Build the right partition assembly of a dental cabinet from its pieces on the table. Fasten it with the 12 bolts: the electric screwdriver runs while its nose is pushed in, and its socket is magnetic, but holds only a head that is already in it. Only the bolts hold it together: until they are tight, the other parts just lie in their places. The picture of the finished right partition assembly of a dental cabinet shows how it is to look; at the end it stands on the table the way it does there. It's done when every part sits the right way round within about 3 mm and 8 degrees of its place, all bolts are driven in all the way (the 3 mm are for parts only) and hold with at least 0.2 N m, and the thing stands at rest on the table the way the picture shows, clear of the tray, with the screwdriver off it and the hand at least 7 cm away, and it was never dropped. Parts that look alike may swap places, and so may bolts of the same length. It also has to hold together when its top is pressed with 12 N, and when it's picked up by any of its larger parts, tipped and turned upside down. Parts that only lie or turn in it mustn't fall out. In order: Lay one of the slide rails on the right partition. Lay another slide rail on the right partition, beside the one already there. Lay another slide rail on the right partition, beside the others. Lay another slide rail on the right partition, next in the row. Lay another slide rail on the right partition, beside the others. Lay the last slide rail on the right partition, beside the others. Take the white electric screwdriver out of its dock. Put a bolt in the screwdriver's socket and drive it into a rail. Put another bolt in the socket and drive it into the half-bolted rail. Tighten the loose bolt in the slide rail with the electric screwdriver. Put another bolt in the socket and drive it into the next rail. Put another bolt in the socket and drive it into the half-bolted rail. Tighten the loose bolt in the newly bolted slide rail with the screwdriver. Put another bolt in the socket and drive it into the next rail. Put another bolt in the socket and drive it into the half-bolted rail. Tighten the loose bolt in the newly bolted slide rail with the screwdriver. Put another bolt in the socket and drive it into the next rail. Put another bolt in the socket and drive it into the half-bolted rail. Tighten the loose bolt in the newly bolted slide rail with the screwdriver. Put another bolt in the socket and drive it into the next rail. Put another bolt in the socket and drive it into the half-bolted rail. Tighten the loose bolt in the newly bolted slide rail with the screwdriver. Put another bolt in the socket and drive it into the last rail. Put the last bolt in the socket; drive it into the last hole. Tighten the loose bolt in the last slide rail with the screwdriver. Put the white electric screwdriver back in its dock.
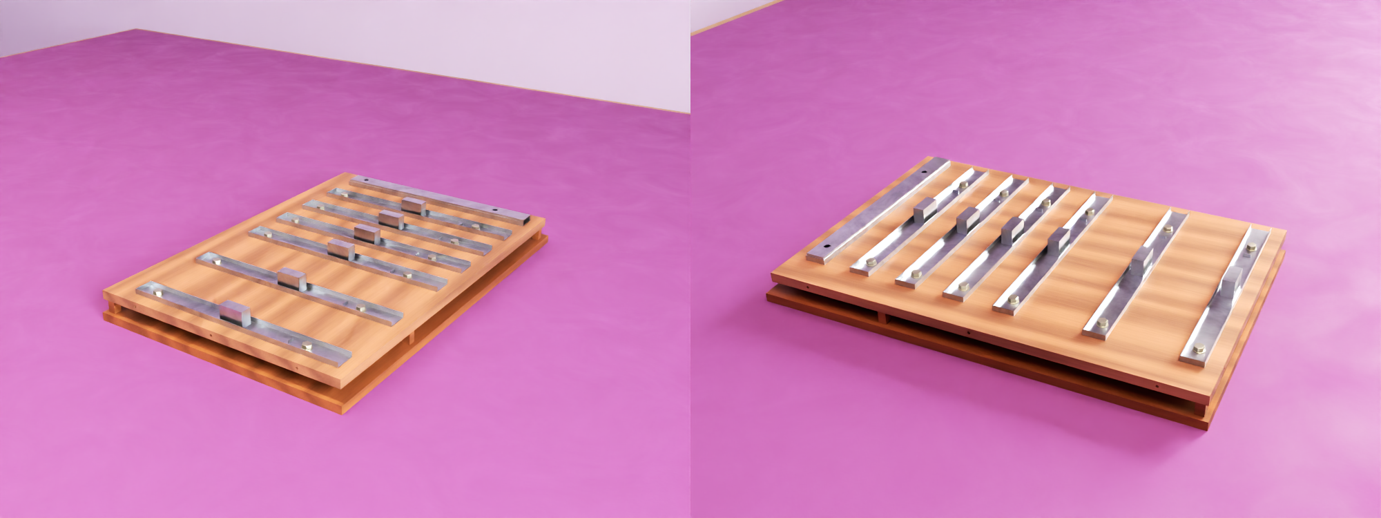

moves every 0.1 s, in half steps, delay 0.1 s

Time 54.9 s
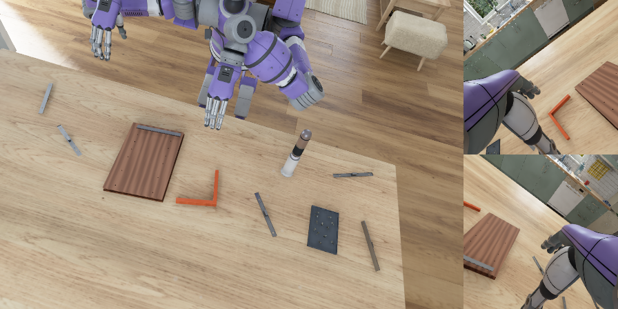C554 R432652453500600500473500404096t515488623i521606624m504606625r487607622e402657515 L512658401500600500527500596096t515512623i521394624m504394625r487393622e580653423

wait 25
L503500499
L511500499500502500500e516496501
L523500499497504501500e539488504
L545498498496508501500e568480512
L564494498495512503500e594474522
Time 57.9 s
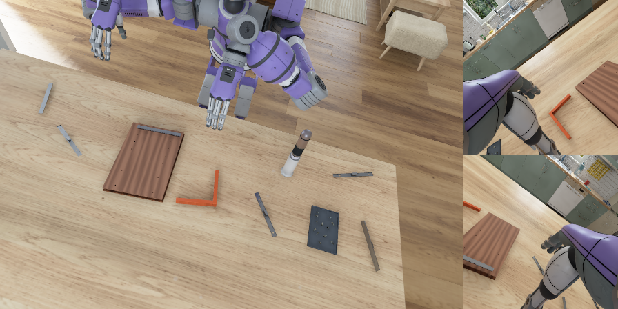C554 R432652453500600500473500404096t515488623i521606624m504606625r487607622e402657515 L517658400500600498530501595096t515512623i521394624m504394625r487393622e588651424

L577494496495514503500e607480533
L588496495493514502500
L590494494492516504500
L592494495494516504500
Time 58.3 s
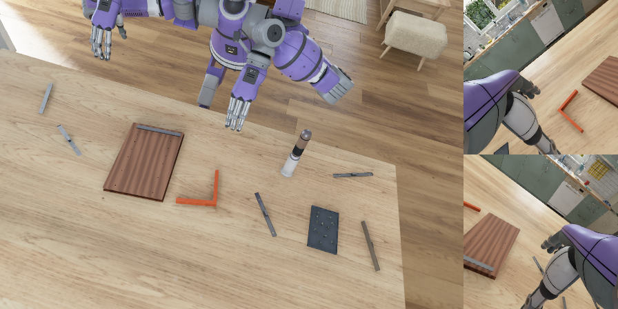C554 R432652453500600500473500404096t515488623i521606624m504606625r487607622e402657515 L533657400498600494539506592096t515512623i521394624m504394625r487393622e610650433

L594494495494516504500e594510565
L592496495492516504500
L592496495492516504500
L585498497494516504500
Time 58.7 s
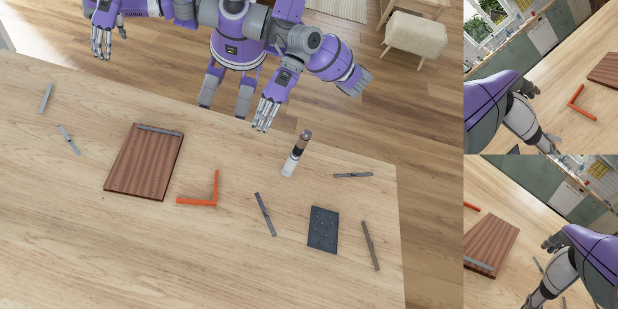C554 R432652453500600500473500404096t515488623i521606624m504606625r487607622e402657515 L552655398494599489549513586096t515512623i521394624m504394625r487393622e629652448

L573496497495514503500
L554496497497510501500
L532498498497504501500
L517500499499502502500
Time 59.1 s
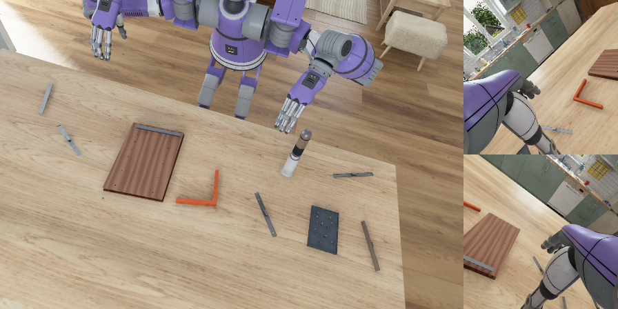C554 R432652453500600500473500404096t515488623i521606624m504606625r487607622e402657515 L566655398490599486557517581096t515512623i521394624m504394625r487393622e638651459

hold
hold
hold
hold
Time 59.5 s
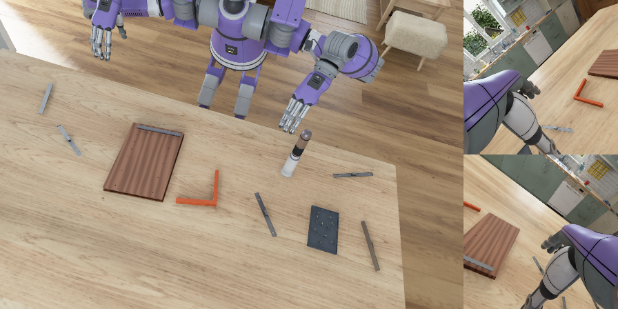C554 R432652453500600500473500404096t515488623i521606624m504606625r487607622e402657515 L568655398490599486557517580096t515512623i521394624m504394625r487393622e638651460

hold
B500499500
B502495500
B504489500
B506482499
B508476499
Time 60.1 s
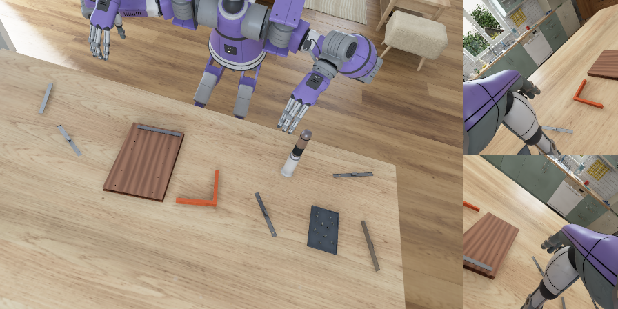C554 R429652453500600500473500404096t515488623i521606624m504606625r487607622e397657515 L565655397489598486557517580096t515512623i521394624m504394625r487393622e634651460

B509472499
B511468500
B512465499
B512465499
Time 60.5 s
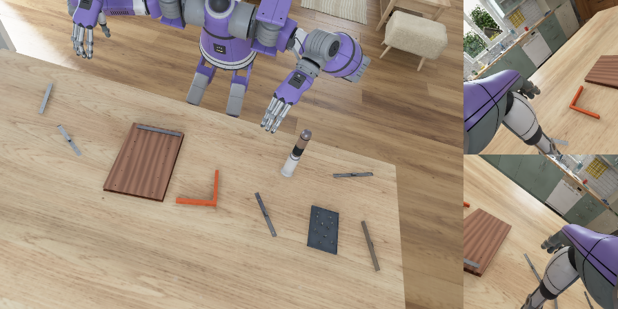C554 R413652453500600500473500404096t515488623i521606624m504606625r487607622e383657514 L549655397490599486557517580096t515512623i521394624m504394625r487393622e619651459

B511467499
B510468499
B509471499
B508475499
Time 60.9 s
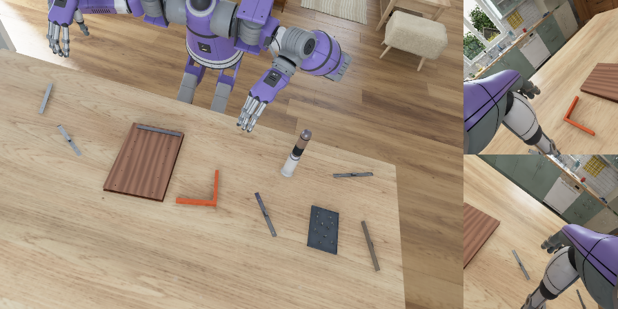C554 R398652452500600500473500404096t515488623i521606624m504606625r487607622e368657514 L533655396490599486558517580096t515512623i521394624m504394625r487393622e604651458

B507482500
B505487500
hold
hold
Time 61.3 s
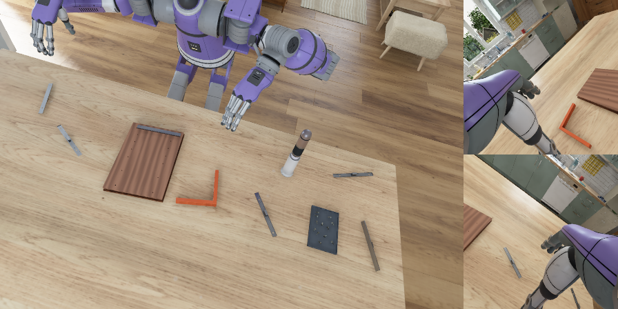C554 R392652452500600500473500404096t515488623i521606624m504606625r487607622e362657514 L527655395490599486558517580096t515512623i521394624m504394625r487393622e598651457

hold
hold
hold
hold
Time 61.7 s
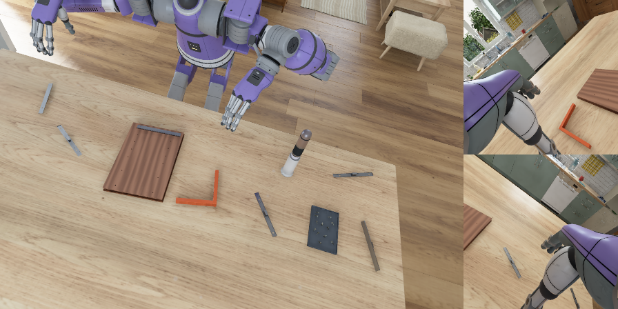C554 R392652452500600500473500404096t515488623i521606624m504606625r487607622e362657514 L527655395490599486558517580096t515512623i521394624m504394625r487393622e598651457

hold
hold
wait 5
Li501500500r500513502
Li502500500m501500500r500546492
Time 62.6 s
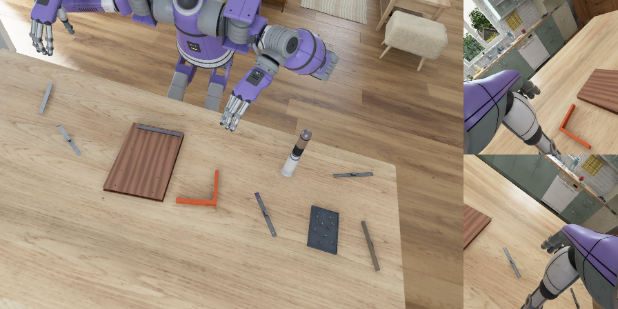C554 R392652452500600500473500404096t515488623i521606624m504606625r487607622e362657514 L527655395490599486558517580096t515512623i521394624m504394625r487395622e598651457

Lm502500500r502562468
Li502500500r503551450
Lr503524456
hold
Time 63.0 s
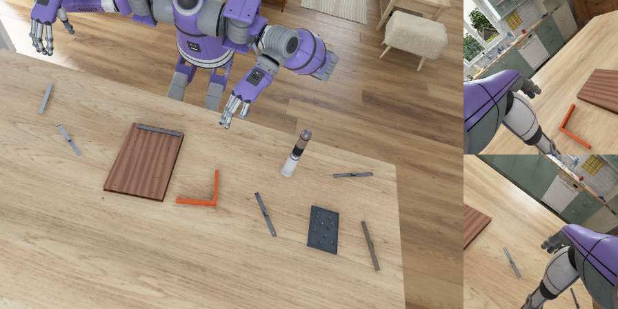C554 R392652452500600500473500404096t515488623i521606624m504606625r487607622e362657514 L527655395490599486558517580096t515512623i524395624m506394625r490460577e598651457

Lr500501492
Lr500499495
Lr500499496
hold
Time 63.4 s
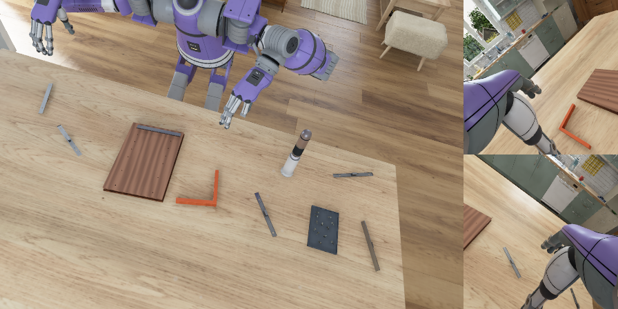C554 R392652452500600500473500404096t515488623i521606624m504606625r487607622e362657514 L527655395490599486558517580096t515512623i524395624m506394625r490460567e598651457

hold
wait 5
L504500499
L511502499500498500500
L527504501500496500500t500495501i500509501m500506500
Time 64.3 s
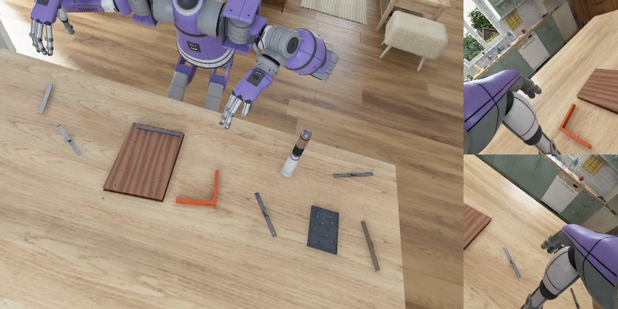C554 R392652452500600500473500404096t515488623i521606624m504606625r487607622e362657514 L528655395490599486557517580096t515512623i524395624m506394625r490460566e599651458

L550506502503492499500t500489501i500514501m500511500
L571502502503488499500t500489501i500514500m500512500
L585498503503486499500t500487500i500511500m500512500
L594494503503484497500t500488500i500512500m500512500
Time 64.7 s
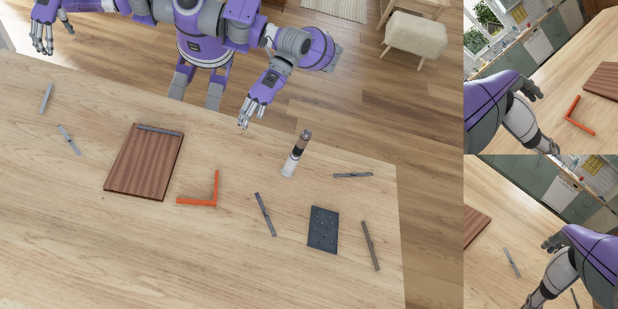C554 R392652452500600500473500404096t515488623i521606624m504606625r487607622e362657514 L545655396492599487550515586073t515498624i524412625m506408625r490460566e604648469

L598496503503484497500t500487500i500513500m500512500
L599498501503484497500t500487500i500512500m500512500
L602500502505482497500t500488500i500512500m500512500
L604500505504482499500t500490500i500512500m500512500e510486547
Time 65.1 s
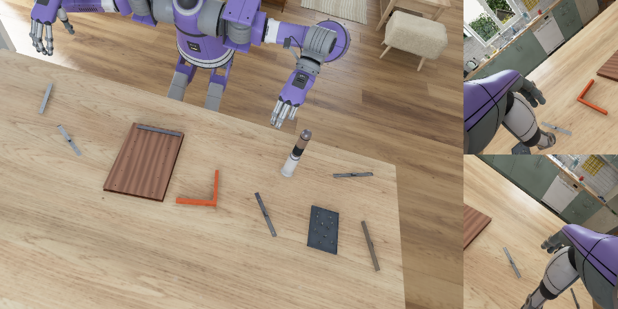C554 R392652452500600500473500404096t515488623i521606624m504606625r487607622e362657514 L564655396495599489540512591046t515484624i524426625m506422625r490460566e608643482

L604498505503482499500t500491500i500505500m500512500
L602498502503482497500t500491500i500505500m500505500
L600502503505484497500t500497500m500505500
L602500504505484497500t500497500
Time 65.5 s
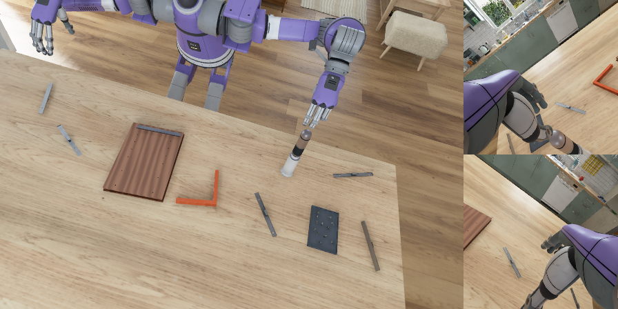C554 R392652452500600500472500404096t515488623i521606624m504606625r487607622e362656515 L586655397497600491528510595027t515475624i524434626m506432625r490460566e609641490

L601498506505482497500t500497499i500502499m500503499
L606496505503482497500t501484496i499508498m500508497r500500498
L604496503503482499500t502473491i498513496m500513495r500500497
L605498501504482499500t503474490i498513496m500512495r500500497
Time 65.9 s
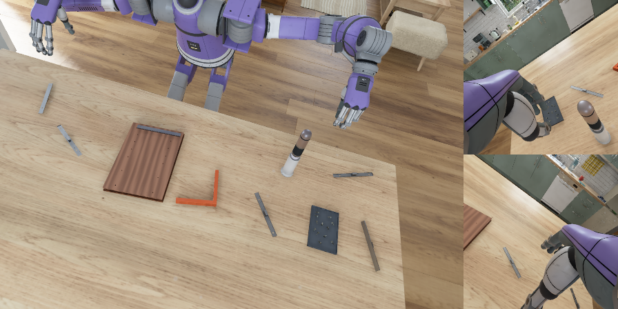C554 R392652452500600500473500404096t515488623i521606624m504606625r487607622e362656515 L609654399498600494516507599006t516461621i523441624m506440623r490460565e609640491

L599502501505484497500t499510504i501494502m500494503r500500501
L594512502503484497500t499519506i501490503
L590522502503484499500e497510476
L580538501503486499500r500500501
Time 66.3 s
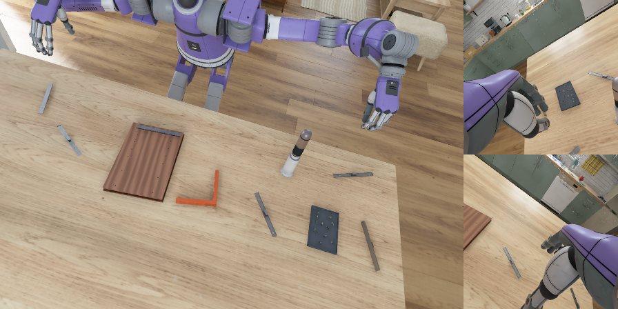C554 R392652452500600500473500404096t515488623i521606624m504606625r487607622e362657514 L632657400499600496503504600021t515471624i523435625m506435626r490460566e609641486

L564556498503490499500
L551572498503492497500
L540588500503492499500
L537596502501492498500
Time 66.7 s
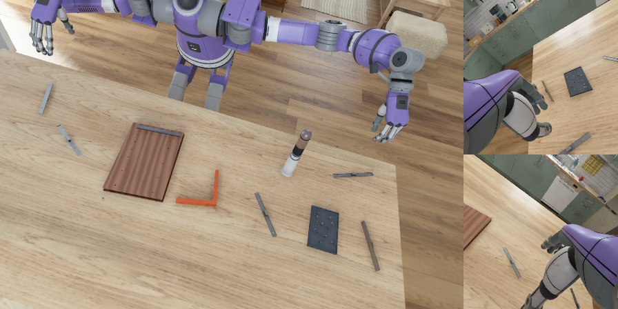C554 R392652452500600500473500404096t515488623i521606624m504606625r487607622e362657514 L641671399499600499497501600023t515472624i523435626m506434626r490460566e609642486

L535598501501494498500
L534598501500494500500
L533598502500494500500
L533596502501496498500
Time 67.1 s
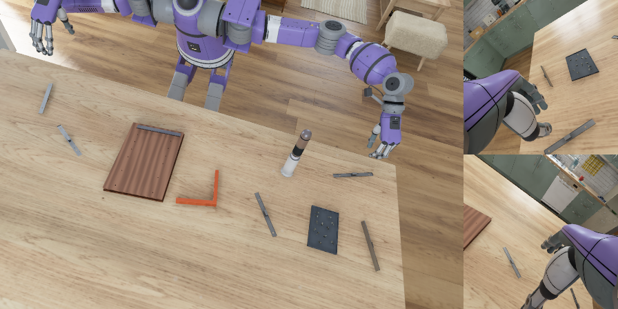C554 R392652452500600500473500404096t515488623i521606624m504606625r487607622e362657514 L650695400500600499492501600023t515472624i523435626m506434626r490460566e609645485

L531596502503496499500
L530588499502494501500
L526576498
L520558498
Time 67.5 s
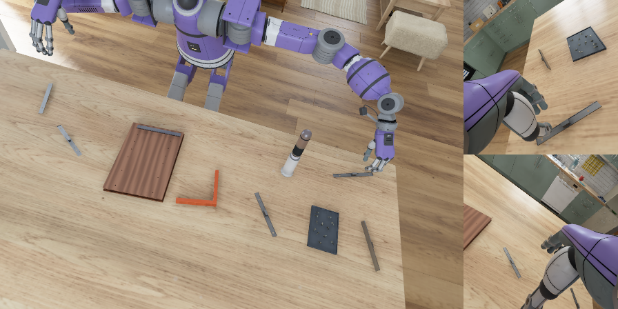C554 R392652452500600500473500404096t515488623i521606624m504606625r487607622e362657514 L655712400499600500489500599023t515472624i523435626m506434626r490460566e607651478

L513534500501498498500
L506516500
hold
hold
